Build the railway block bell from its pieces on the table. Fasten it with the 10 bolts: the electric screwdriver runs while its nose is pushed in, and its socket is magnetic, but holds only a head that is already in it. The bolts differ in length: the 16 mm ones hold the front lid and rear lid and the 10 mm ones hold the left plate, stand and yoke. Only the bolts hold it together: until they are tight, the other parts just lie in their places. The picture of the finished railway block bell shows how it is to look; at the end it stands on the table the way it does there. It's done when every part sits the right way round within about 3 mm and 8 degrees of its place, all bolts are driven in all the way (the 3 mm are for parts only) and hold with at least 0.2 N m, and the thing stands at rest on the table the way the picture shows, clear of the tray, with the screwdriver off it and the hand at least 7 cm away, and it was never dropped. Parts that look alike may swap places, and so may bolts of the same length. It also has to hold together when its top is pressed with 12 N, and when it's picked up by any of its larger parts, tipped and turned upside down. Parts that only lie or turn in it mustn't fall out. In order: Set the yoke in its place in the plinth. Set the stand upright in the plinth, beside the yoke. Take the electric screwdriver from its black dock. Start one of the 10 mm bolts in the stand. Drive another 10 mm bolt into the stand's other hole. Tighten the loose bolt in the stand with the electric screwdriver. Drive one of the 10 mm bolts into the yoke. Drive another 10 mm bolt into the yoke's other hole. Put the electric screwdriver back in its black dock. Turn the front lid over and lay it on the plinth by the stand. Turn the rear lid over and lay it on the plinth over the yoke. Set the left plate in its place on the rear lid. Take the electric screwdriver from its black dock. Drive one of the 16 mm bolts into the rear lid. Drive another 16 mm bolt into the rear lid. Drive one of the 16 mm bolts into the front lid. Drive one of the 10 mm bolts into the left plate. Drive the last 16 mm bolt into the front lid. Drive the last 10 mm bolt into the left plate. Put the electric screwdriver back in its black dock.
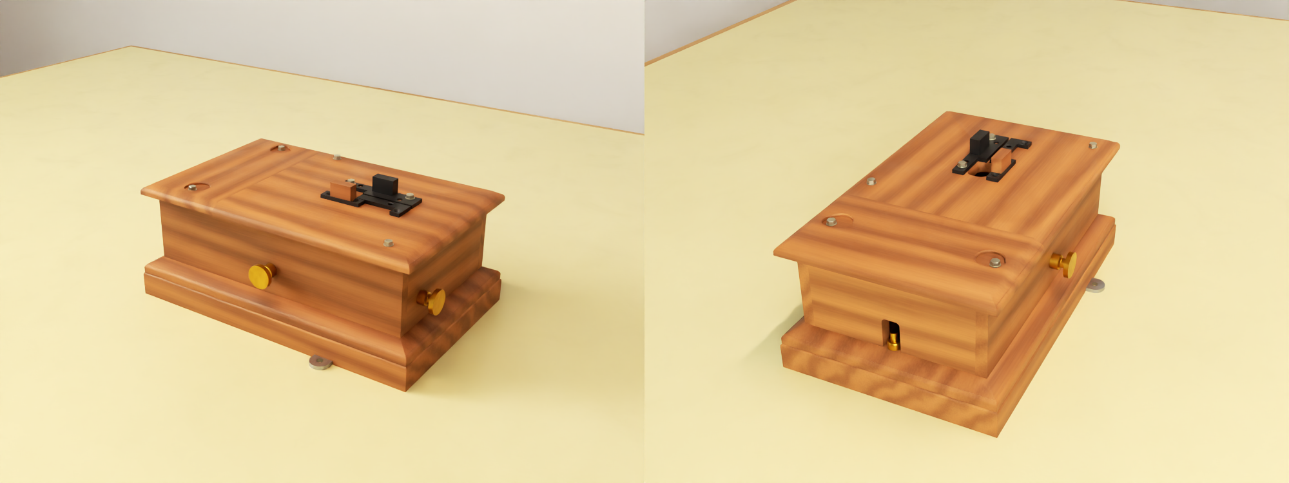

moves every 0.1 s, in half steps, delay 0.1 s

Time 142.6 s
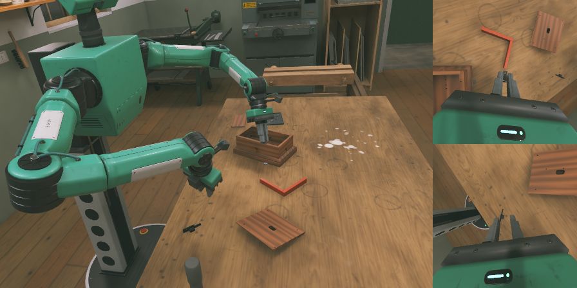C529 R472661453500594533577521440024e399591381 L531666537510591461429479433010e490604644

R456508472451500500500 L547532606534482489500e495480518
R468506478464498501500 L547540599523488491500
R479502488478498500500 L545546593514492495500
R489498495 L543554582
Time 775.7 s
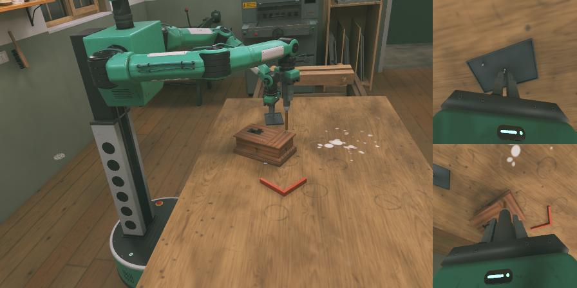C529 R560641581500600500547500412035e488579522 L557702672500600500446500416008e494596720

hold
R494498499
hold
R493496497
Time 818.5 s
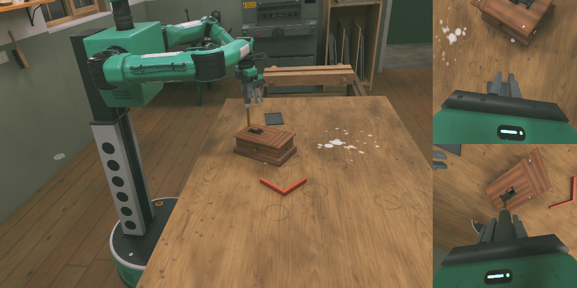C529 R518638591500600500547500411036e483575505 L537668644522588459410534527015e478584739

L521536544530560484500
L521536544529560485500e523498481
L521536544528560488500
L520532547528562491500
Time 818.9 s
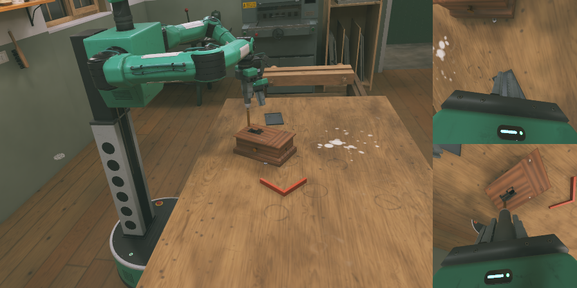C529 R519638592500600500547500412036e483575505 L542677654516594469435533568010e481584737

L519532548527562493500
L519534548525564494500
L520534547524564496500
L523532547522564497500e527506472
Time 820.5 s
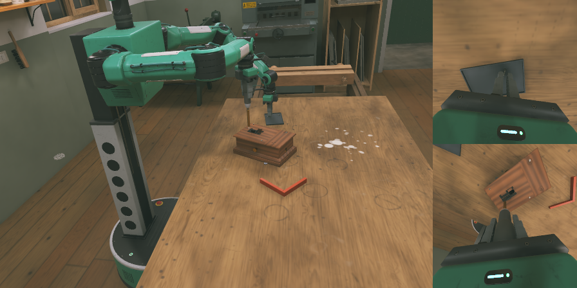C529 R519638592500600500547500412036e483574505 L554702678500600500540500592009e493592723

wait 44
R497498500
R497502500
R498506501
R498508501
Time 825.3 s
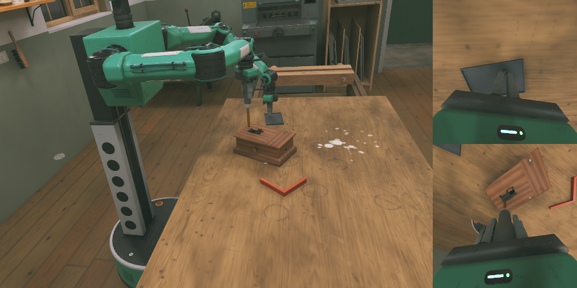C529 R519638592500600500547500412035e484575505 L554702678500600500540500592009e493592723

R498506501
R497504500
R496502498
R496502498
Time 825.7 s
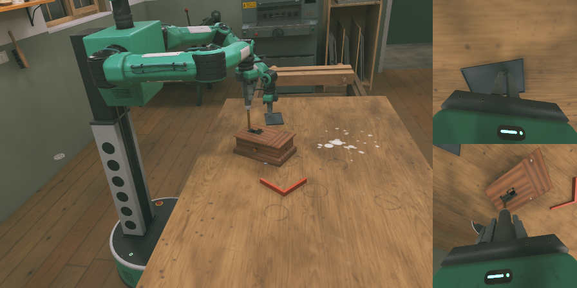C529 R519640592500600500547500412035e484576506 L554702678500600500540500592009e493592723

R496502498
R497502500
R497502500
R497502500
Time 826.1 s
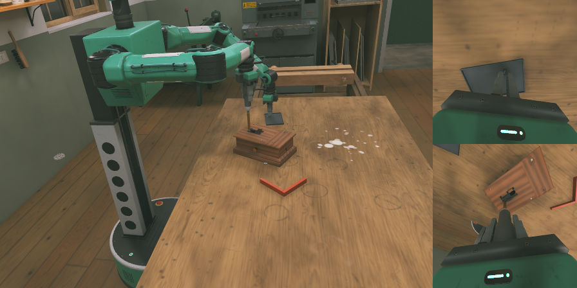C529 R519642592500600500547500411035e484576506 L554702678500600500540500592009e493592723

R497500500
R497498500
R497498500
hold
hold
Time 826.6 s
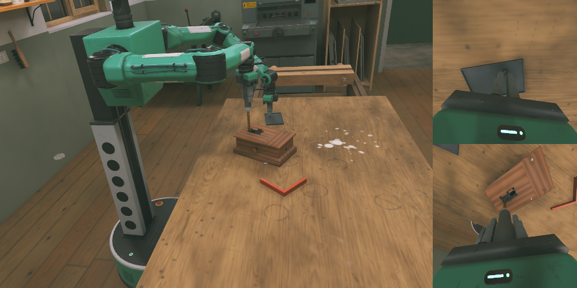C529 R519642592500600500547500412035e484577506 L554702678500600500540500592009e493592723

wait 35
R497496500502500499500
R497500500 L499500498500502500500
R497502500 L499502496
R496506498 L499506496502502499500
R496508498 L499508496502502499500
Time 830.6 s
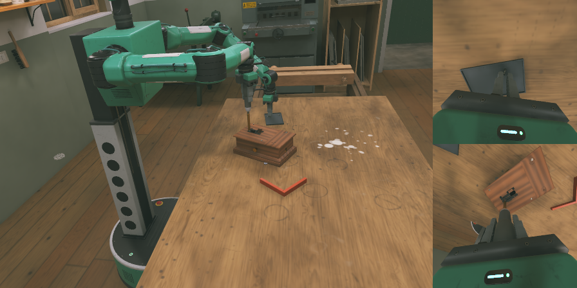C529 R519642592500600500547500411035e484577506 L555702678500600500541500591009e493592722

R498510497 L498508497
R498510497 L498508497
R496510498 L497506500
L497504500
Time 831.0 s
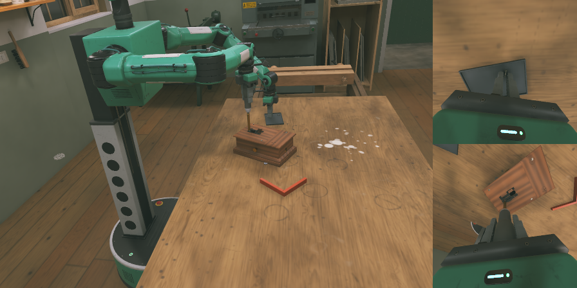C529 R519643592500600500547500412035e484577506 L555704678500600500541500591009e494593721

hold
L497498500500500500492
hold
hold
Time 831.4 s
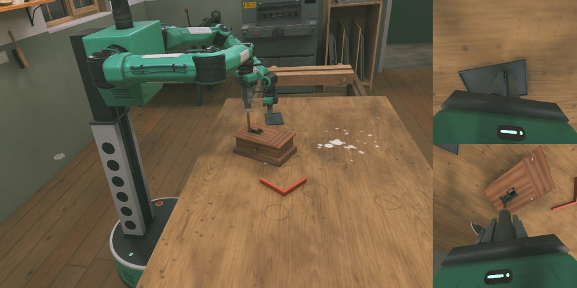C529 R518644592500600500547500412035e484578506 L554705678500600500541500591002e494594721

hold
R499508498
hold
hold
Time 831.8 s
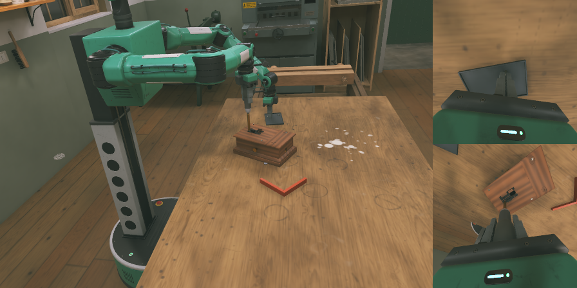C529 R519644592500600500547500412035e484578506 L554705678500600500541500591002e494594721

hold
hold
hold
hold
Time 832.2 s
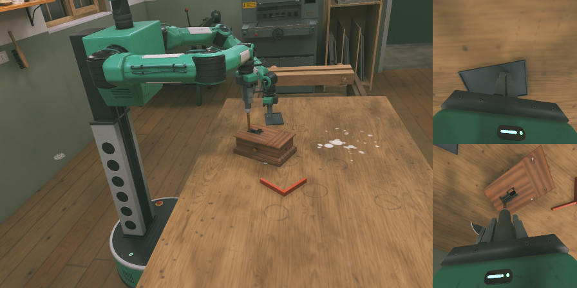C529 R519644592500600500547500412035e484578506 L554705678500600500541500591002e494594721

hold
R497508500
hold
hold
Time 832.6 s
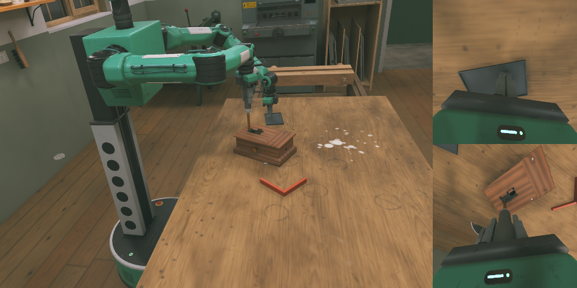C529 R519644592500600500547500412035e484578506 L554705678500600500541500591002e494594721

R498508497
hold
hold
R497508500
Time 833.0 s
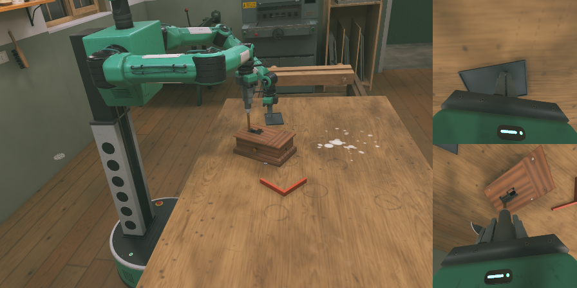C529 R519644592500600500547500412035e484578506 L554705678500600500541500591002e494594721

hold
hold
hold
hold
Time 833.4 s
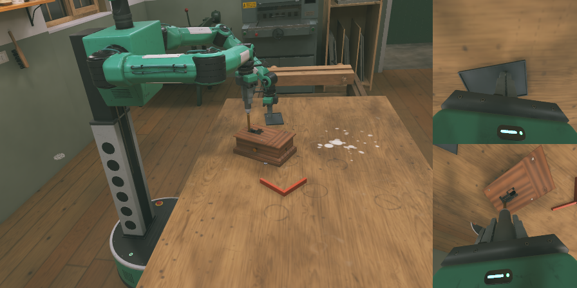C529 R519644592500600500547500412035e484578506 L554705678500600500541500591002e494594721

R497508500
hold
R496508498
hold
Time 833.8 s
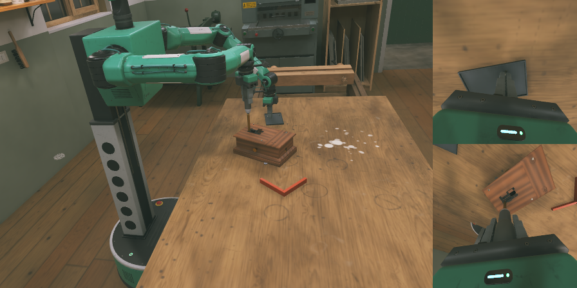C529 R519645592500600500547500412035e484578506 L554705678500600500541500591002e494594721

hold
R496508498
hold
R496508498
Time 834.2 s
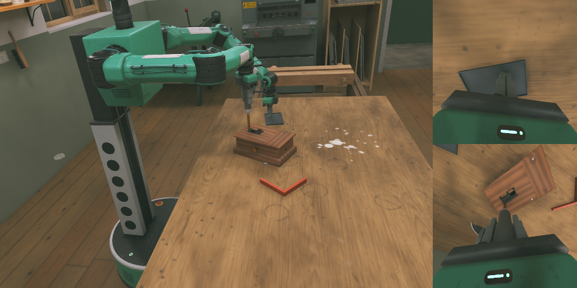C529 R519645592500600500547500412035e484578506 L554705678500600500541500591002e494594721

hold
hold
hold
hold
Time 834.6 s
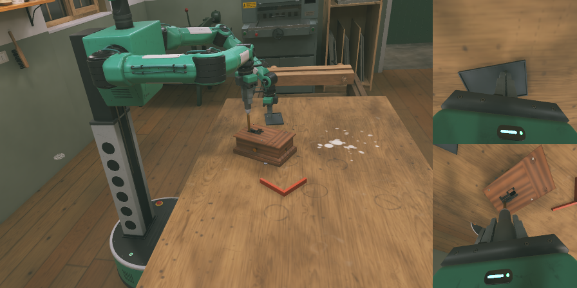C529 R518645592500600500547500412035e484578506 L554705678500600500541500591002e494594721

hold
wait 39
L499498498
L499494498
R496504498 L498490497
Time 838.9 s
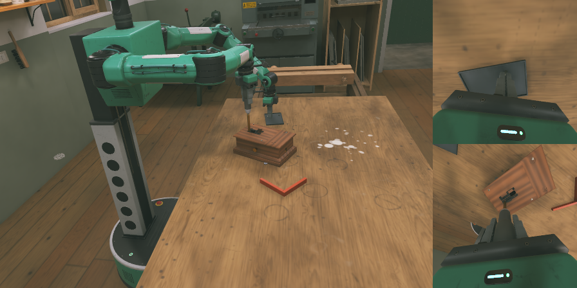C529 R518645592500600500547500412035e484578506 L554705678500600500541500591002e494594721

R496502498 L497478495499494498500
R497498500 L495470489496488498500
R497492500 L490462478492474499500
R497488500 L484460467489460498500
